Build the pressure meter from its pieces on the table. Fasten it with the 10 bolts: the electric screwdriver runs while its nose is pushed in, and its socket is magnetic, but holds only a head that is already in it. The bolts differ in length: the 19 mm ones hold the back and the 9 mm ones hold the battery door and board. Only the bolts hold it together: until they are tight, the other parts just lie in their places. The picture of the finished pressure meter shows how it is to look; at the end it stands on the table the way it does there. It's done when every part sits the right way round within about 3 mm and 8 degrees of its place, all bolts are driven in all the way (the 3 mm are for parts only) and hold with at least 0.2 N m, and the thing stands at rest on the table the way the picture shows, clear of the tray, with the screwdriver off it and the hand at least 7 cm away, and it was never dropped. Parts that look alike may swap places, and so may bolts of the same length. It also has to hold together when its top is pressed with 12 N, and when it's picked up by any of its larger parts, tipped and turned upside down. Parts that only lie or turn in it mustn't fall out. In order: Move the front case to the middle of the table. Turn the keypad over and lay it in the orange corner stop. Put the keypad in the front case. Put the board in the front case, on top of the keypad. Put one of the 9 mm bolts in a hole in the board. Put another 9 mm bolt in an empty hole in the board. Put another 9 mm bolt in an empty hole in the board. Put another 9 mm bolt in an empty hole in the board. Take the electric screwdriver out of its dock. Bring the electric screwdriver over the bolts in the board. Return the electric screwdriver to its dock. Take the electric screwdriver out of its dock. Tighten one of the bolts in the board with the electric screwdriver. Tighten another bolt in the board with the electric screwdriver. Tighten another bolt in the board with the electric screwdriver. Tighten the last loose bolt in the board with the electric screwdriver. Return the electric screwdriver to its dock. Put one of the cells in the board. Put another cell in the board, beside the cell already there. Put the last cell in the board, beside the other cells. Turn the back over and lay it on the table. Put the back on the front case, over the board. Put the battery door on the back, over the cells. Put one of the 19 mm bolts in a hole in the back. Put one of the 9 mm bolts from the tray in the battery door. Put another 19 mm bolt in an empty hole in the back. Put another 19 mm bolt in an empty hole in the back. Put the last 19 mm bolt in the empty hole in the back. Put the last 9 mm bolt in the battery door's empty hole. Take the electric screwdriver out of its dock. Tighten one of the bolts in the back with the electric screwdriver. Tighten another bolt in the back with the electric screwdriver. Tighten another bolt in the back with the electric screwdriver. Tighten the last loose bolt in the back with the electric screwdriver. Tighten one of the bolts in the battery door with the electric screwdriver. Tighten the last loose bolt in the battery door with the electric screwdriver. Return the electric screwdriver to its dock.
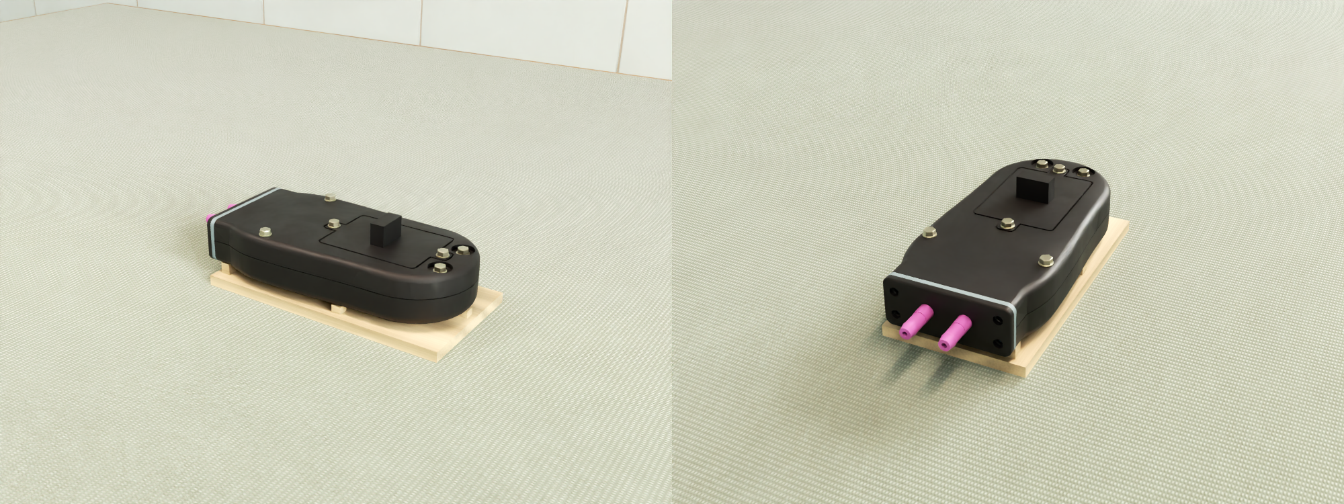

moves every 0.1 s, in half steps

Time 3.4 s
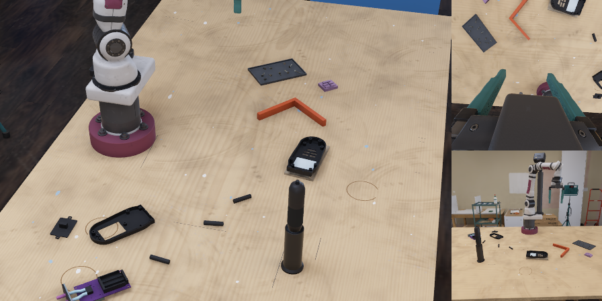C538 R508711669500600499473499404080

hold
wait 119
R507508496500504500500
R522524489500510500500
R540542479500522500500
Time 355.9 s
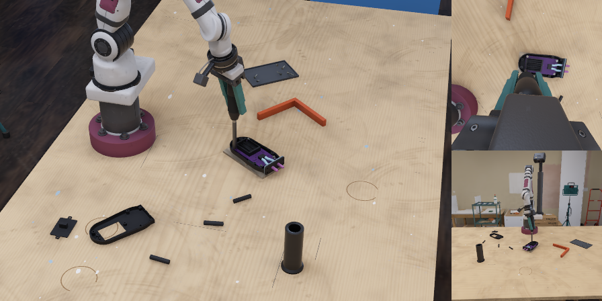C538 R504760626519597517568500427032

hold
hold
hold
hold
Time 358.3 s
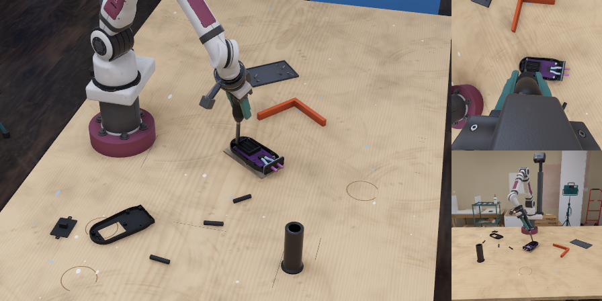C538 R507756619516589542568521429032

R527488559470500499500
R528490563472500496500
R530492562473500494500
R528496556474500496500
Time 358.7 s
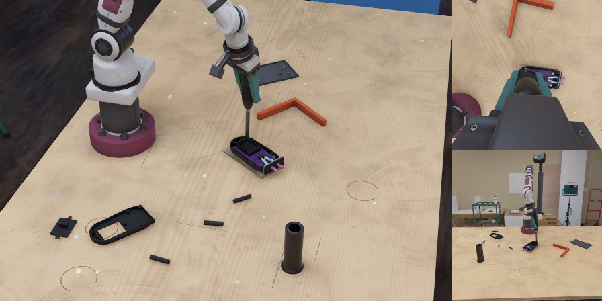C538 R513755632518596522568504427032

R520500538
R510500518496500499500
hold
hold
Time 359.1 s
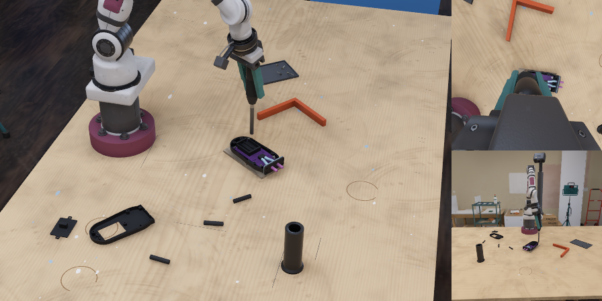C538 R515755636518597517568500426032

hold
hold
hold
hold
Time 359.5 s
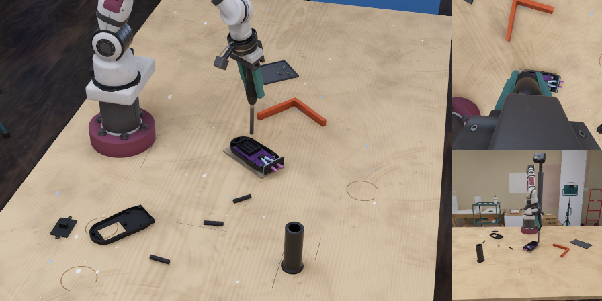C538 R515755635518597517568500426032

hold
hold
hold
hold
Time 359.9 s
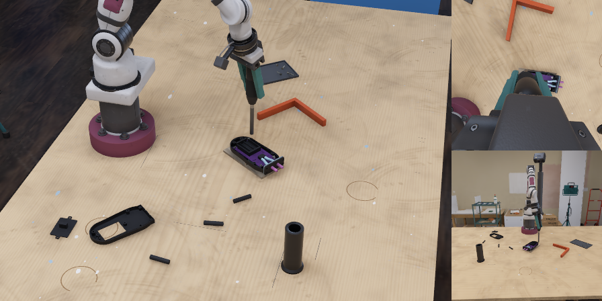C538 R515755635518597517568500426032

hold
hold
hold
hold
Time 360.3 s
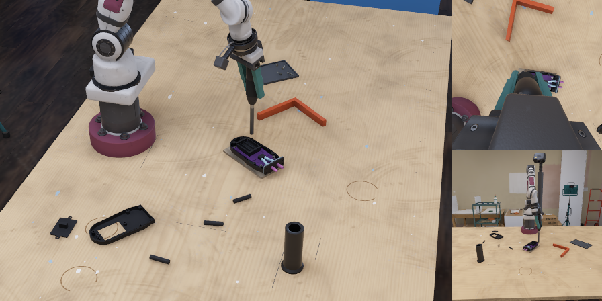C538 R515755635518597517568500426032

hold
hold
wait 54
R497500497
R489502493499500498500
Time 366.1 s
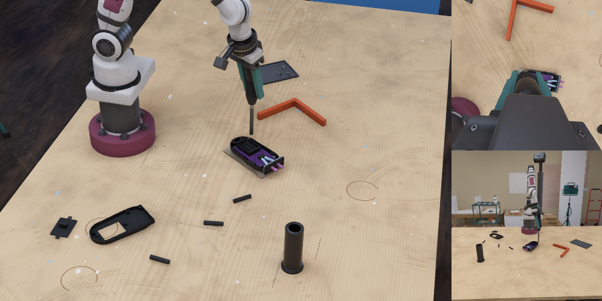C538 R515755635518597517568500426032

R489502493
R492500494
R495502497
R497506499
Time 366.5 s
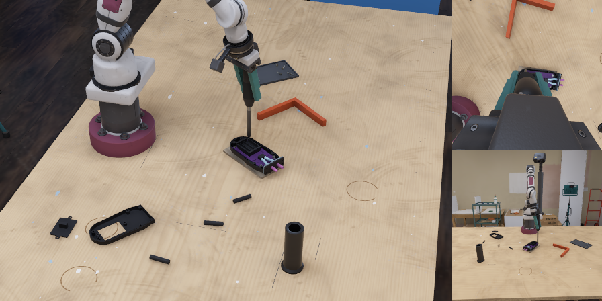C538 R513756634519597517568500426032

R499506498
R499504496
R497502499
R498502501
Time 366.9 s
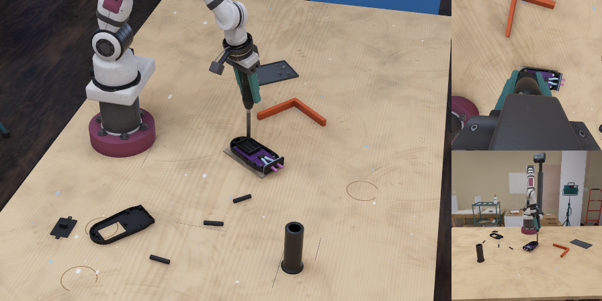C538 R513757634519597517568500426032

R500502500
R501502502
hold
R499502504
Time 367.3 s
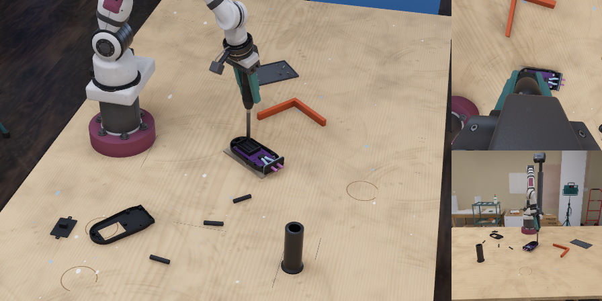C538 R513757634519597517568499426032

hold
R501504502
R500506500
R499504498
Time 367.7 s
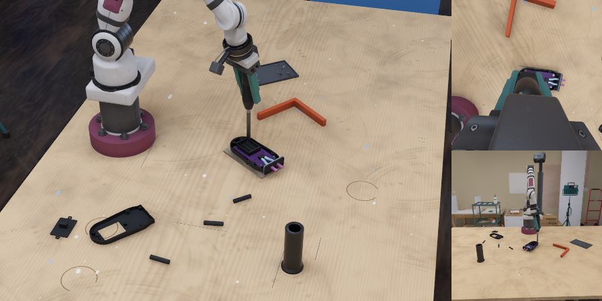C538 R513758634519597517568499426032

R501502496
R501502496
R501502496
R501504496
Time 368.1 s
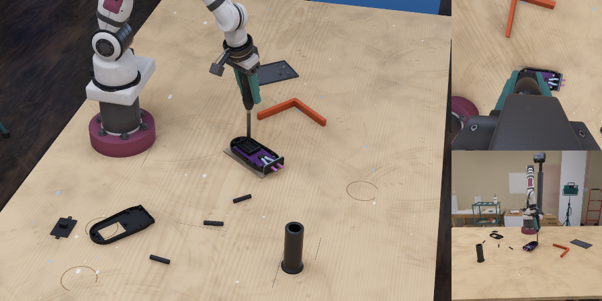C538 R513757633519596519568501426032

R501504496
hold
R499506498
R499508498
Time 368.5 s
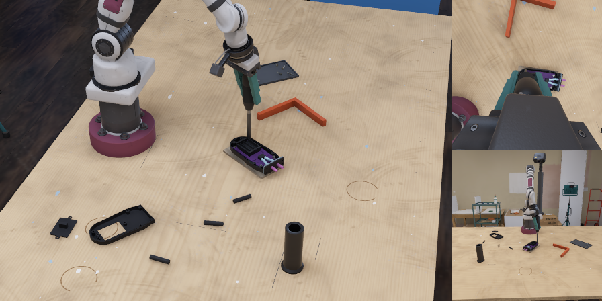C538 R513758633519596519568501426032

R500510500
R500512500
R500512500
hold
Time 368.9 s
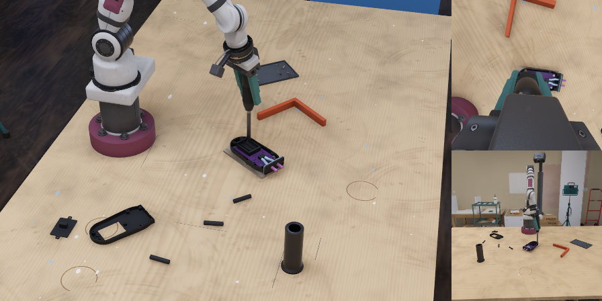C538 R513758634519596518568501426032

hold
hold
hold
hold
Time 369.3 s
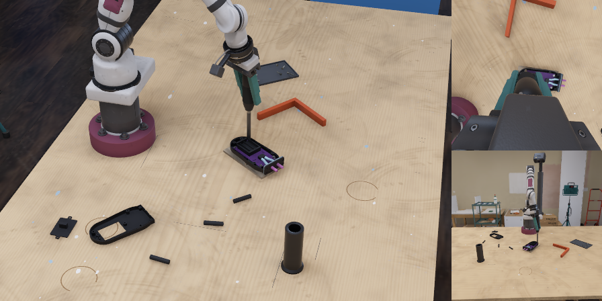C538 R513758634519596518568501426032

hold
hold
hold
hold
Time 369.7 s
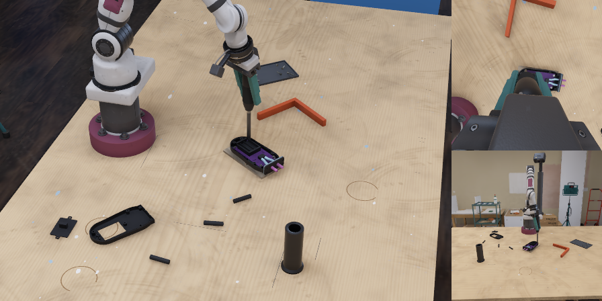C538 R513758634519596518568501426032

R500508500
hold
R499506498
R499504498
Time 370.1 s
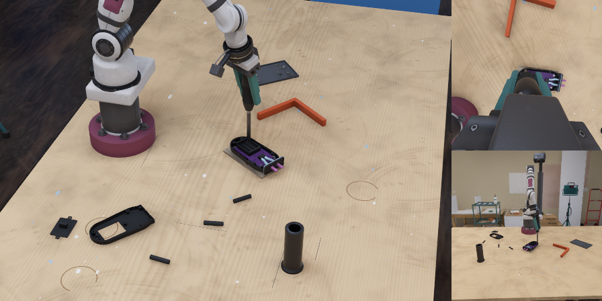C538 R513758634519596518568500426032

R500502500
R500502500
R500500500
hold
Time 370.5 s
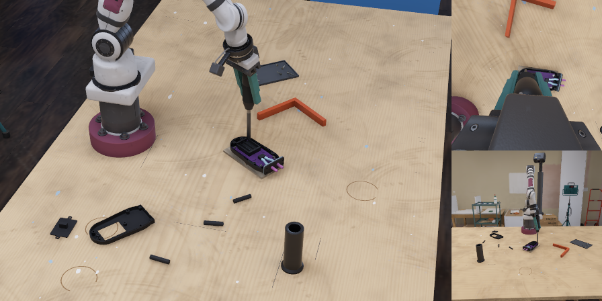C538 R513758634519597518568500426032

R500500500
hold
R499500498
hold
